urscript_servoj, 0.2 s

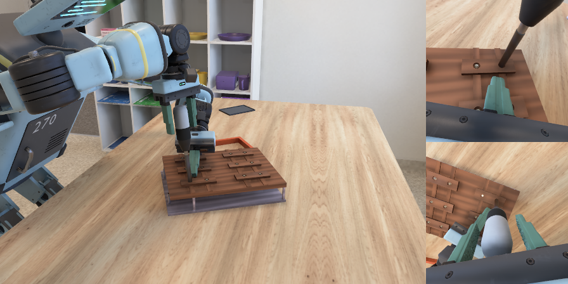R joints 137 22 -88 90 -83 97 -81, 541 -80 979, 11 -3 -99, -51 -86 -3, 62. L joints 107 30 -88 96 -84 33 -25, 555 -40 832, 17 -80 -57, -98 -19 -2, 0. Torso joints 325. Base. Camera 837 -894 1286, -24 90 -38, 97 25 -1
servoj([2.3903, 0.3808, -1.5358, 1.5715, -1.4433, 1.6872, -1.4052]) # right
rq_move(111) # right
servoj([1.8711, 0.5291, -1.5313, 1.6704, -1.4681, 0.5720, -0.4431]) # left
rq_move(255) # left
set_torso([0.325])
set_base([0.000, 0.000, 0.0000])

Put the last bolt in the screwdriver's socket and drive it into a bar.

servoj([2.3893, 0.3784, -1.5365, 1.5623, -1.4438, 1.6874, -1.4122]) # right
servoj([1.8637, 0.5083, -1.5597, 1.6428, -1.4729, 0.6058, -0.4386]) # left
set_base([0.000, 0.000, 0.0005])
